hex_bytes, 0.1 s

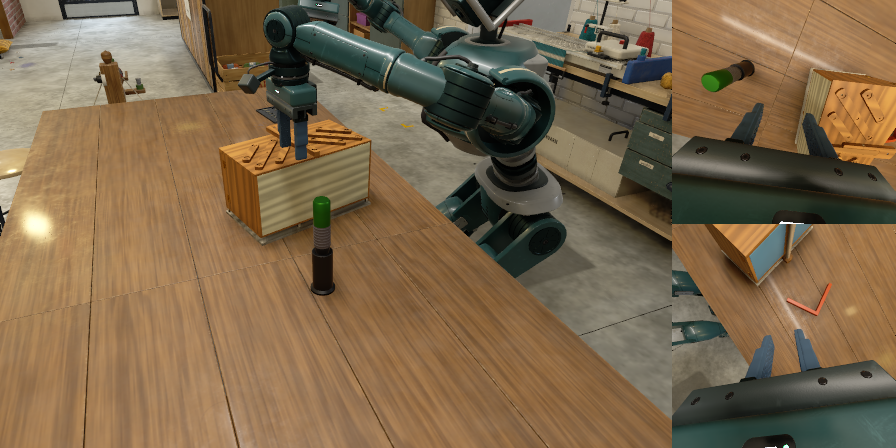R -62 312 1405, -14 90 -40, -99 -17 -3, 30. L -79 364 850, 0 100 0, -50 0 87, 56. Base. Camera 1373, 0 53 85, 100 0 0

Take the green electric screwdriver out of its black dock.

800800800800800800BA47E672281E7FD8049A47E1800800800
